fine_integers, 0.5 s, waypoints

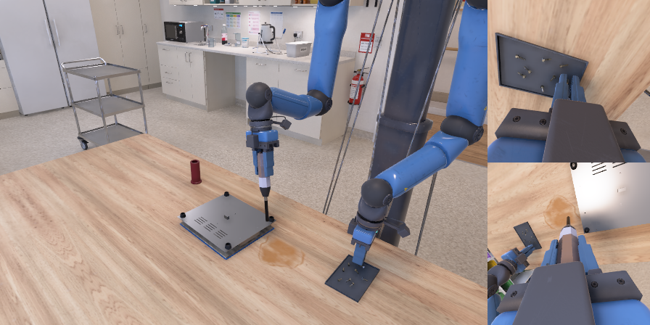R 438 -126 238, 10 25 -96, 0 -97 -25, 33. L 318 156 32, 1 -5 -100, -96 -29 1, 8. Base. Camera 1034 516 694, -56 -70 -44, -78 63 0
43834,-12634,23823,-28843,180,-1463,3289,31835,15647,3200,24988,-18456,559,836,0,0,0

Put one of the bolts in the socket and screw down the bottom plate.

43815,-12632,23943,-28831,179,-1471,2287,31819,15687,1444,24990,-18465,564,918,3,-8,-1
